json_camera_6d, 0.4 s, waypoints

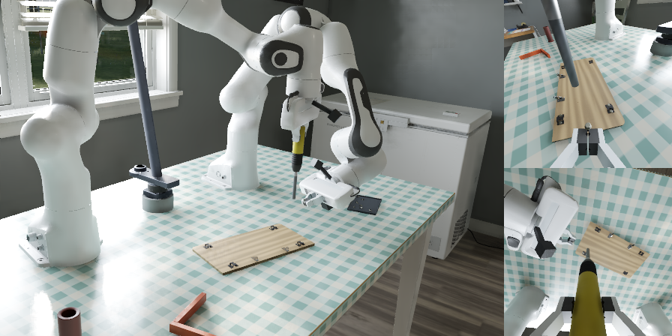R 128 -88 1336, -5 95 31, -44 26 -86, 29. L 163 99 1440, -83 47 -31, -45 -20 87, 2. Camera 635, 5 -95 -31
{"right": {"position": [0.128, -0.088, 1.336], "rotation": [0.898, 0.177, -0.403, -0.438, 0.263, -0.860], "gripper": 0.029}, "left": {"position": [0.163, 0.099, 1.440], "rotation": [-0.345, -0.861, -0.373, -0.446, -0.199, 0.873], "gripper": 0.002}}

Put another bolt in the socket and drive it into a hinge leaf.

{"right": {"position": [0.128, -0.089, 1.336], "rotation": [0.898, 0.177, -0.403, -0.438, 0.263, -0.860], "gripper": 0.000}, "left": {"position": [0.136, 0.105, 1.417], "rotation": [-0.186, -0.886, -0.426, -0.486, -0.294, 0.823], "gripper": 0.000}}
